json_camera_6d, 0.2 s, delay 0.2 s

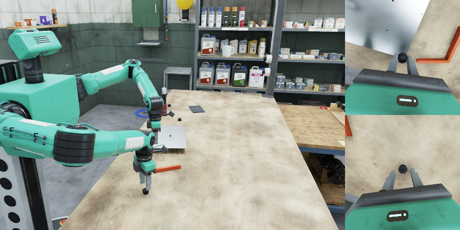R -114 291 1155, 0 94 35, 55 29 -79, 44. L -91 138 1478, -1 94 33, 14 33 -93, 26. Base. Camera 720, 0 -94 -35
{"right": {"position": [-0.114, 0.291, 1.155], "rotation": [0.838, -0.191, 0.511, 0.546, 0.291, -0.786], "gripper": 0.044}, "left": {"position": [-0.091, 0.138, 1.478], "rotation": [0.990, -0.040, 0.134, 0.140, 0.327, -0.935], "gripper": 0.026}, "base": [0.000, 0.000, 0.000]}

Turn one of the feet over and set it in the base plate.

{"right": {"position": [-0.115, 0.290, 1.155], "rotation": [0.838, -0.191, 0.512, 0.546, 0.292, -0.785], "gripper": 0.044}, "left": {"position": [-0.092, 0.155, 1.488], "rotation": [0.991, -0.045, 0.128, 0.136, 0.333, -0.933], "gripper": 0.000}, "base": [0.000, 0.000, 0.000]}
